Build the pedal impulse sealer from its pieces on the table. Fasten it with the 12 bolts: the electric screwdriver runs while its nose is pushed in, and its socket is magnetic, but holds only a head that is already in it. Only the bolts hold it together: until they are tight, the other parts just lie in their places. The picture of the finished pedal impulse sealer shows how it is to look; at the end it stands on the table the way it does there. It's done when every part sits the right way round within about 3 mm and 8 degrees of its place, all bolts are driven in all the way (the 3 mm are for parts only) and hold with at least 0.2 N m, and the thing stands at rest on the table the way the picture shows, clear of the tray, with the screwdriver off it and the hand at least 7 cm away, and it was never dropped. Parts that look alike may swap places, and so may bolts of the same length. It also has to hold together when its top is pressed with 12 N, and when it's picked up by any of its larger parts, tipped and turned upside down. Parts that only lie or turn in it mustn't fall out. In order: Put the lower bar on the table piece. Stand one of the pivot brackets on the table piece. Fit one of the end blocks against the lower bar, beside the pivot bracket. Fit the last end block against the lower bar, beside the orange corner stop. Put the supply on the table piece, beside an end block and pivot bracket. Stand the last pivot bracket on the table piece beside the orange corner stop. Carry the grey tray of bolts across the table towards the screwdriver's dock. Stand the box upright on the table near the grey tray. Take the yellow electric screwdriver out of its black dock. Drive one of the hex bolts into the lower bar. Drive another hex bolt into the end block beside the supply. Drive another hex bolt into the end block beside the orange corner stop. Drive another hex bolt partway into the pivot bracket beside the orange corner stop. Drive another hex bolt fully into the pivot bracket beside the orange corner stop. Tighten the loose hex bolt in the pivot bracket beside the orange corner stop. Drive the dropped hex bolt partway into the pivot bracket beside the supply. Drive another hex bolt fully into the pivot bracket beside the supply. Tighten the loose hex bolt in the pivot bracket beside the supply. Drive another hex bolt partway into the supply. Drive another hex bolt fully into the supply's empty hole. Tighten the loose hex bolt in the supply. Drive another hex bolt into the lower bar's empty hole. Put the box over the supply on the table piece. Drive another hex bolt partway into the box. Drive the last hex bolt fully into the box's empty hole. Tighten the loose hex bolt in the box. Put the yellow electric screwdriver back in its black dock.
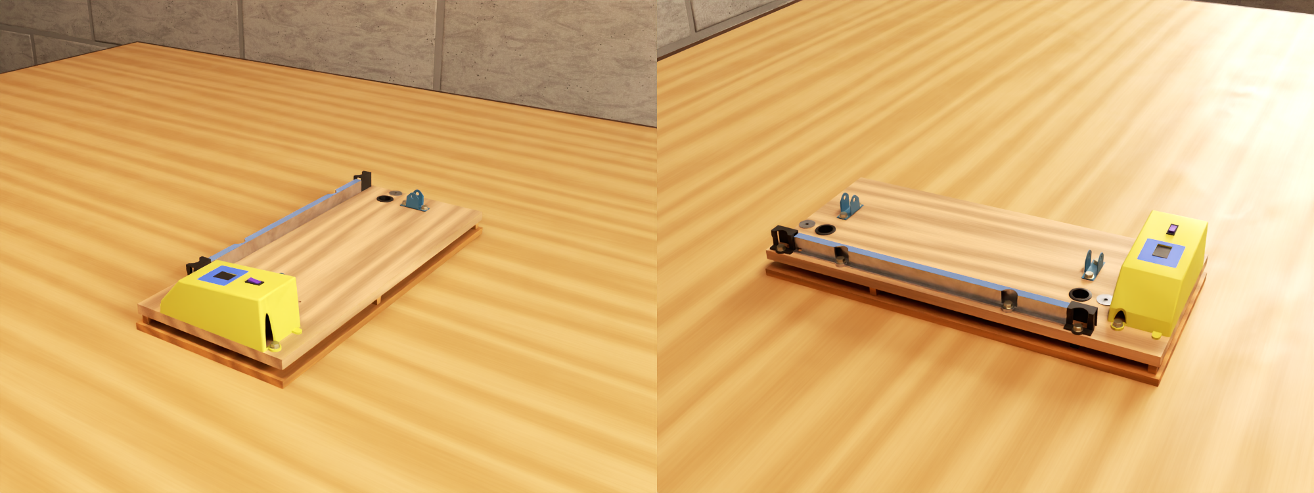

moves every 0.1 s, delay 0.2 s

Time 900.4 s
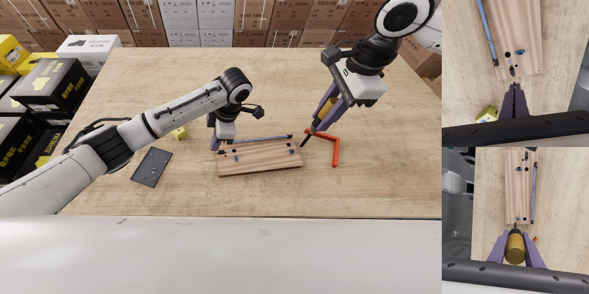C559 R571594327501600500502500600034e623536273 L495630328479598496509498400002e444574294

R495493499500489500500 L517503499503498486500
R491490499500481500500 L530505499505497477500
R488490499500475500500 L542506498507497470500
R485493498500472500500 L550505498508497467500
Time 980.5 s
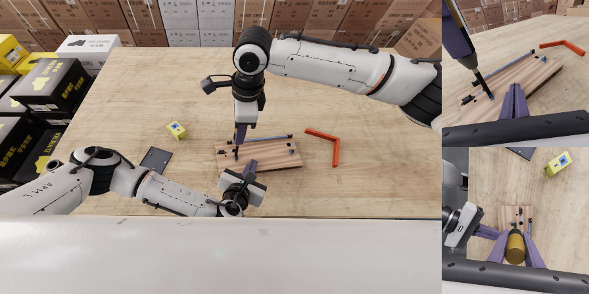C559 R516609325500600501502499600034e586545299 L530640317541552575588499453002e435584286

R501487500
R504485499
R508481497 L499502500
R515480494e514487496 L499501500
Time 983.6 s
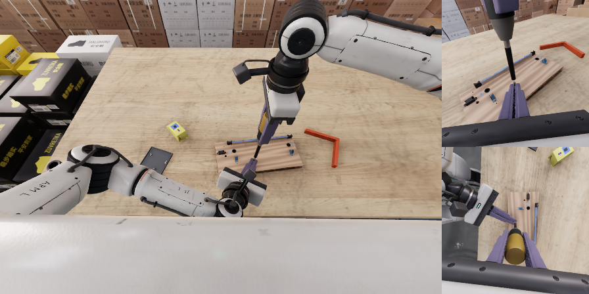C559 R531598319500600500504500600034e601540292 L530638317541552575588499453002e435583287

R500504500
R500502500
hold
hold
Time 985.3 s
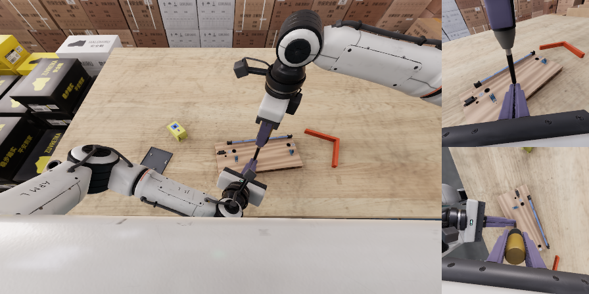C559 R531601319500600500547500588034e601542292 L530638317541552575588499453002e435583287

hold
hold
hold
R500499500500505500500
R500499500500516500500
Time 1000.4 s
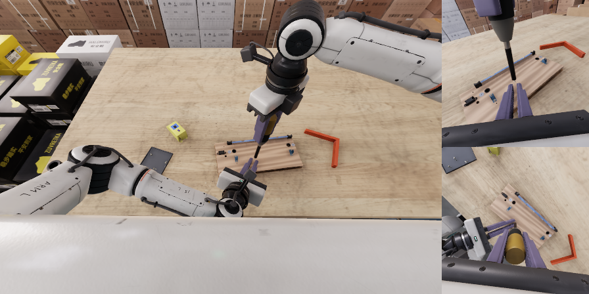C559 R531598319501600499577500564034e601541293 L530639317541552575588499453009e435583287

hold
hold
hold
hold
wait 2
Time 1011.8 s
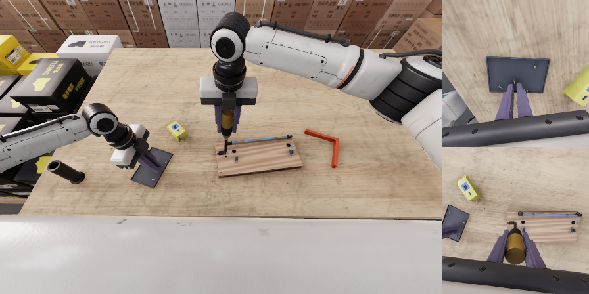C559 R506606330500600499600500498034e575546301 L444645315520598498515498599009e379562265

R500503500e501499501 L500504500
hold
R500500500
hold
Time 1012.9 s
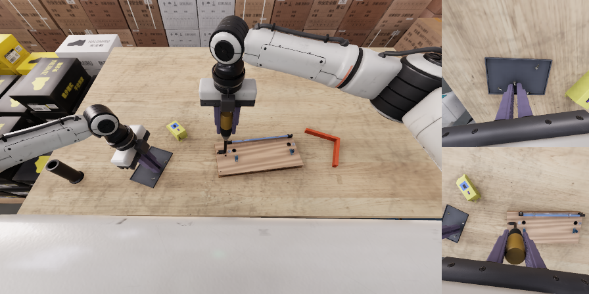C559 R505607330500600499600500498034e575545302 L444646315521598499515498599009e379561266

R499501500 L500501500500500500504
R498500500 L500501500500500500504
R499500499 L500501499500500500504
R501500499
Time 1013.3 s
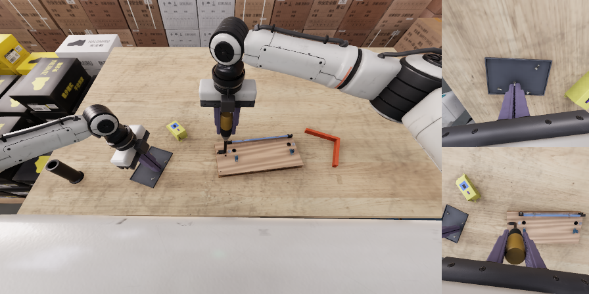C559 R505608330500600499600500498034e575545302 L444646315521598499514498599002e379561266

hold
R502500501
R501500501
R500500502
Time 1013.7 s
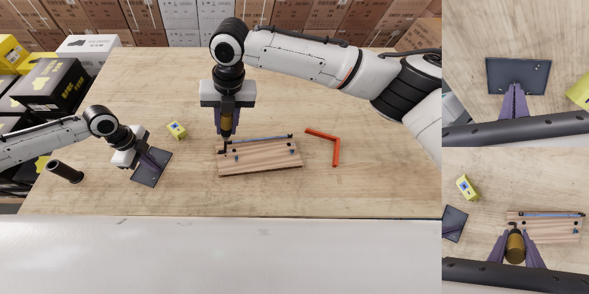C559 R505608330500600500600500498034e575545302 L444646315521598499514498599002e379561266

R498500501
R498500500
hold
R500500500
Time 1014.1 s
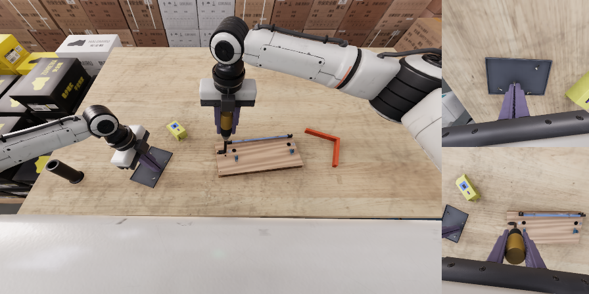C559 R505608330500600499600500498034e575545302 L444646315521598499514498599002e379561266

R501500500
hold
hold
hold
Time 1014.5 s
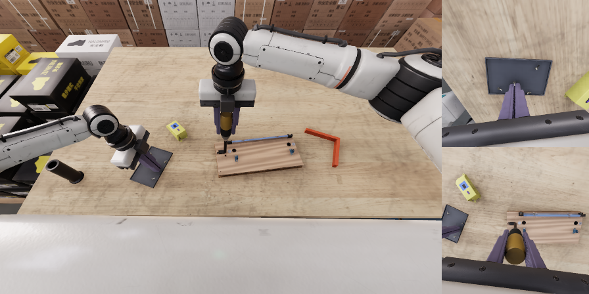C559 R505608330500600499600500498034e575545302 L444646315521598499514498599002e379561266

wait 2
R500501500
R500504500
R500505500
L500501500
R500504500
hold
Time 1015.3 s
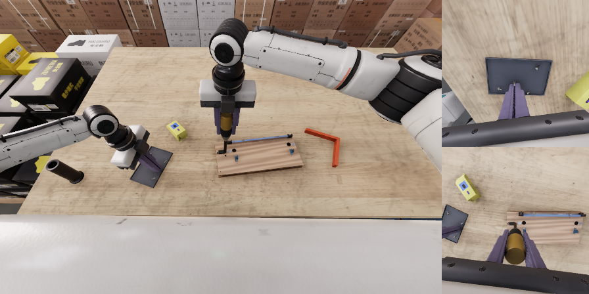C559 R505608330500600499600500498034e575546302 L444646315521598499514498599002e379561266

R500504500
hold
hold
hold
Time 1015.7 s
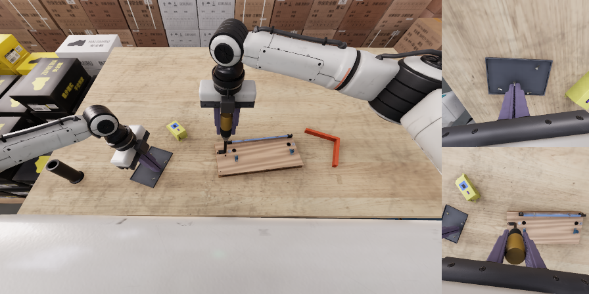C559 R505608330500600499600500498034e575546302 L444646315521598499514498599002e379561266

hold
hold
R500502500
R500499500
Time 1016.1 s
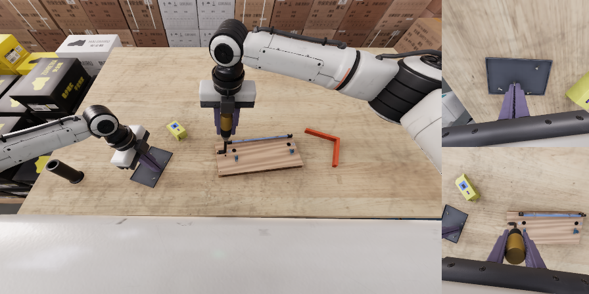C559 R505608330500600499600500498034e575546302 L444646315521598499514498599002e379561266

R500499500
R500500500
hold
hold
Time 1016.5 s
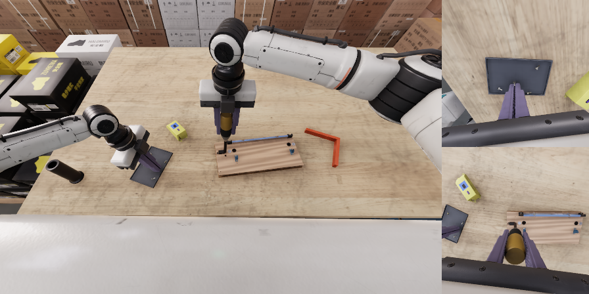C559 R505608330500600499600500498034e575546302 L444645315521598499514498599002e379561266

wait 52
L500500500
L500498500500501500500
L502495501501502500500
L508489502505507498500
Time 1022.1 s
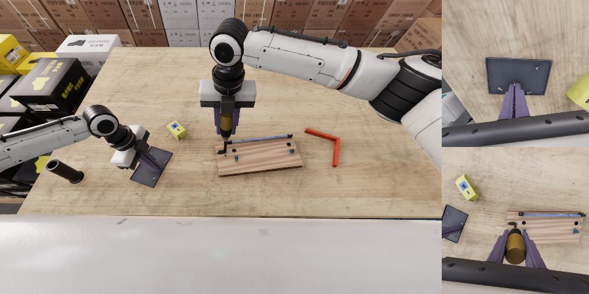C559 R505608330500600499600500498034e575546302 L444646315521598499514498599002e379561266

L514484502509513497500
L523481504513519496500
L532481506517524495500
L539486505520526495500
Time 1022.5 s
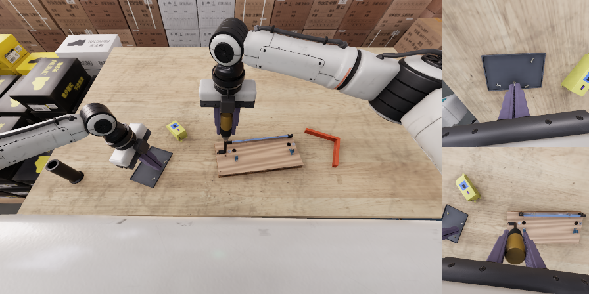C559 R505608330500600499600500498034e575546302 L447641315523597503525491596002e378559265

L543491505521527496500
L547494505521526497500
L550497505522525498500
L551498505523524500500
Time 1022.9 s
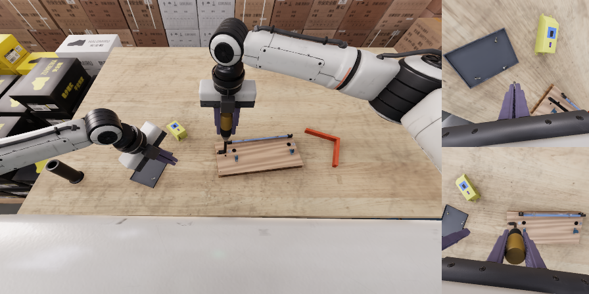C559 R505608330500600499600500498034e575546302 L463635317534592520558463573002e379561266

L551498505523523501500
L552498505523522502500
L552498505524521503500
L551498505525520504500
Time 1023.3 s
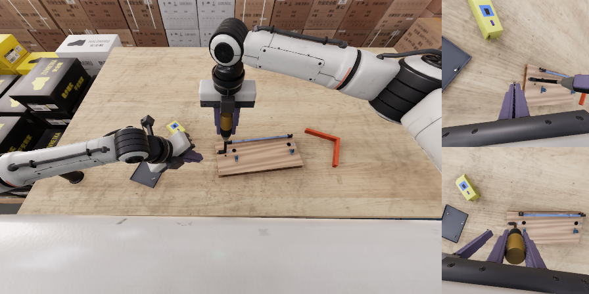C559 R505608330500600499600500498034e575546302 L485634319545582535578445530002e387569271

L549498504526520506500
L548498504527519507500
L546499505527518508500
L543502505528517509500
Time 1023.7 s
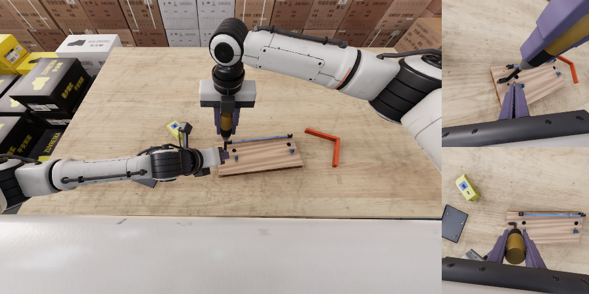C559 R505608330500600499600500498034e575546302 L508633321553570549584449482002e401578277

L538505504528516509500
L531508503526514509500
L524511503522511508500
L515512502515507505500
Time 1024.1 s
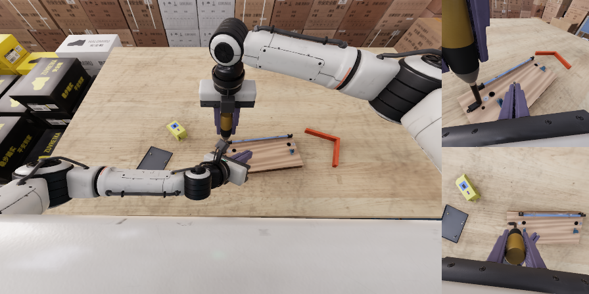C559 R505608330500600499600500498034e575546301 L528634323560553560579476443002e415585279

L507511501508504503500
L502509500
R500499500 L500506500501500500500
R500498500
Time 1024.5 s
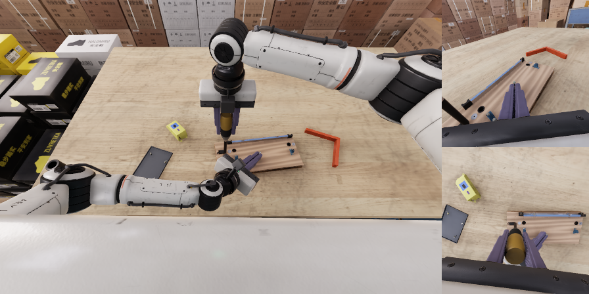C559 R505608330500600499600500498034e575546302 L535639324563544564572499431002e422589278

R500496500
R501491500
R501486500
R501486500
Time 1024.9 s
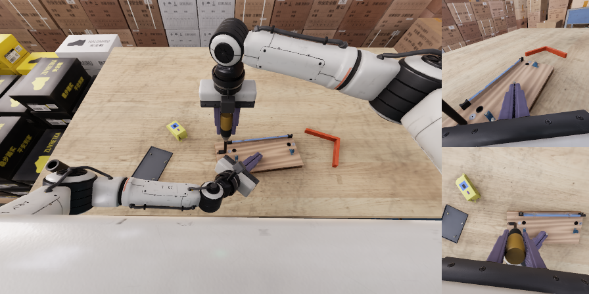C559 R505608330500600499600500498034e575545301 L536640324563542565572500430002e423590277

R502486500500499500500 L499501500
R507483499500497500500 L499499500
R515480498500494500500 L499496500
R526479497500490500500 L499494500
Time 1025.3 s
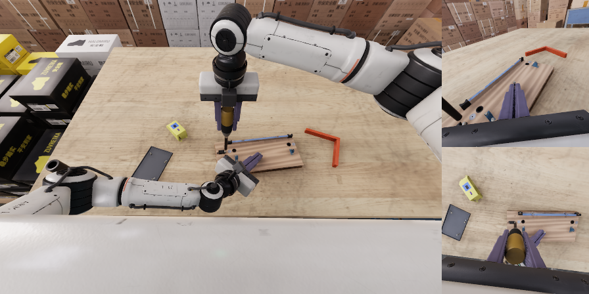C559 R506602330500600499600500499034e576543302 L536640324563542565572500430002e423590277

R536482494500487500500e533489491 L500494501
R543490493500486500500
R545498493499485500500
R540504493499486499500
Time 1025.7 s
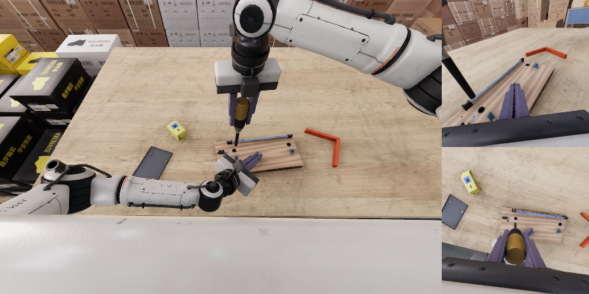C559 R517594328499600500599501513034e586540299 L535639324563543565572499431002e422589277

R531505495500488499500
R519505497500492499500
R509504498
R502502499500499500500
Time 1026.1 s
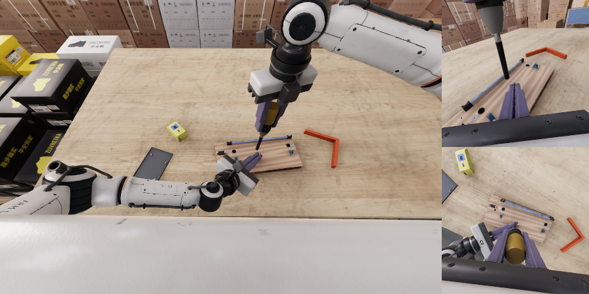C559 R534596325500600500594500534034e602541292 L535639324563543565572499431002e422590277

R500500500
hold
hold
hold
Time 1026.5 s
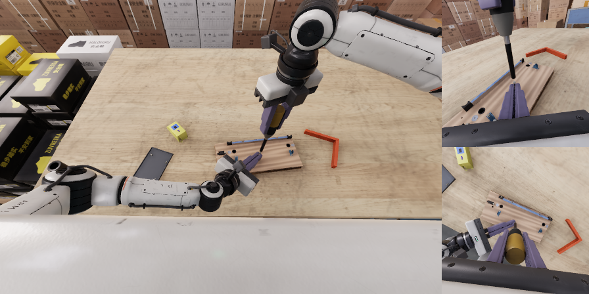C559 R537598325500600500593500537034e603542291 L535639324563543565572499431002e422590277

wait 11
R500501500
R500504500
R500506500
R500506500
R500505500 L500499499
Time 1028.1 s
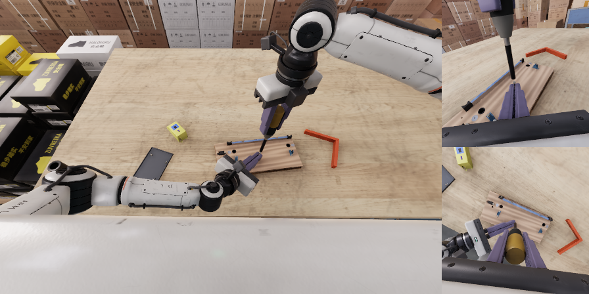C559 R537599325500600500593500537034e603542291 L535639324563543565572499431002e422590277

R500504500
hold
hold
hold
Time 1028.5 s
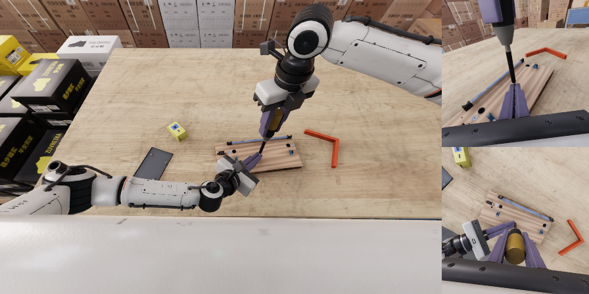C559 R537601325500600500593500537034e603544290 L535639324563543565572499431002e422590277

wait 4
R500500499500496500500
R500500499500486500500
R500500500500478500500
R500500500500474500500
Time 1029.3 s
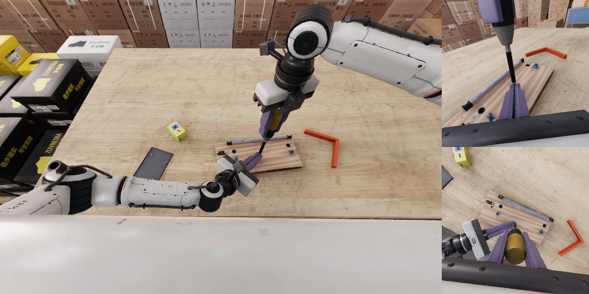C559 R537601325500600500592500539034e604544290 L535639324563543565572499431002e422590277

R500500500500474500500
R500500500500474500500 L500499500501500500504
R500500500500477500500
R500500500500487499500
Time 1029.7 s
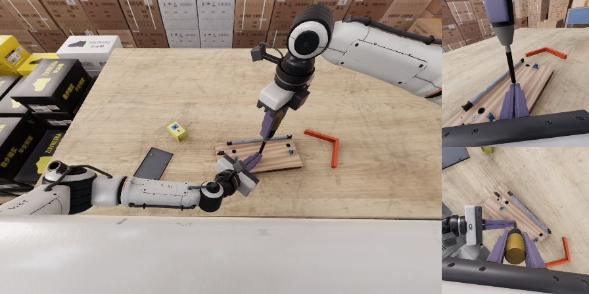C559 R537601325500600500571501570034e604543290 L535639324563543565572499431002e422590277

hold
hold
hold
hold
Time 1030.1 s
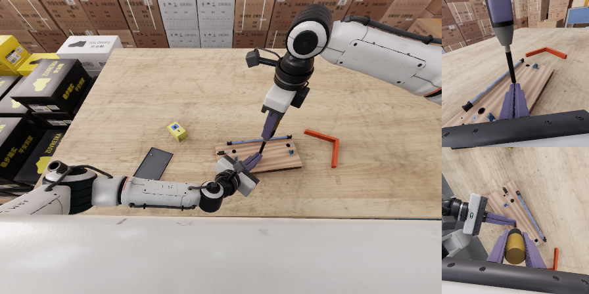C559 R537601325500600500554500584034e603543291 L535639324563543565572500431001e423590277

hold
hold
hold
hold
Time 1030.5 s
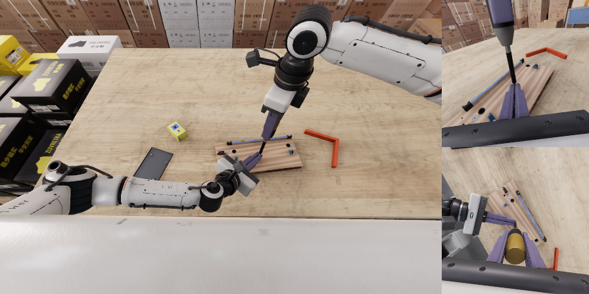C559 R537601325500600499555500584034e603543291 L535639324563543565572500431002e423590277

hold
R500499500500508500500
R500499500501518500500
R500499500501523500500e501498499
R500499500500524500500
R500499500500517500500
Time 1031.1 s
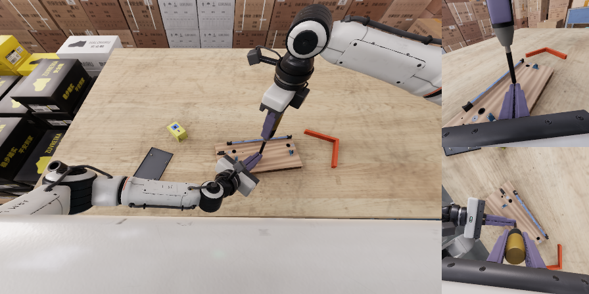C559 R537601325500600499565500576034e603543290 L535639324563543565572500431002e423590277

R500499500501507500500 L499501500499500500500
hold
R500498500500500500500
hold
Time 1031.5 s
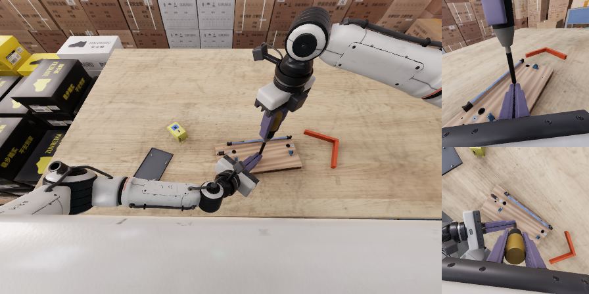C559 R537602325500600500582500557034e603544290 L535640324563543565572499430002e423590277

R500499500
R500498500
R500495500 L500500500
R500493500500504500500
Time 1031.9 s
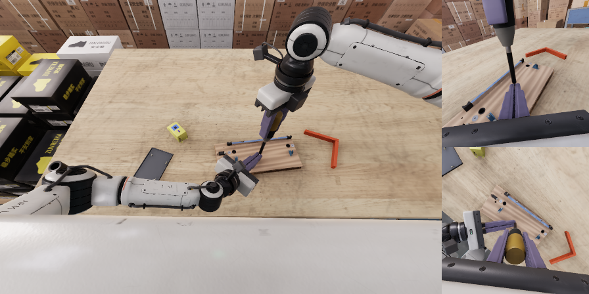C559 R537602325500600500582500557034e604544290 L535640324563543565572499430002e422590277

R500492499500515500500
R500493500500521500500
R500495500500514500500
L500500500
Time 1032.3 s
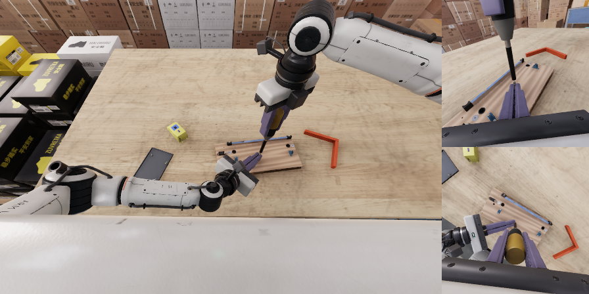C559 R537599325500600500590500544034e603543290 L535640324563543565572499430002e422590277

hold
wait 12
R499501500
R499503500
R500504500
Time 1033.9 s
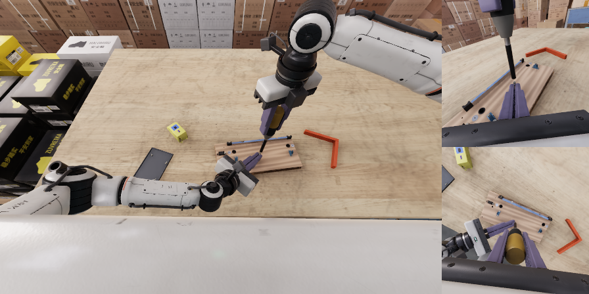C559 R537599325500600500593500537034e603543291 L535640324563543565572499430002e422590277

R500505500
R500505500
R500503500
R500501500
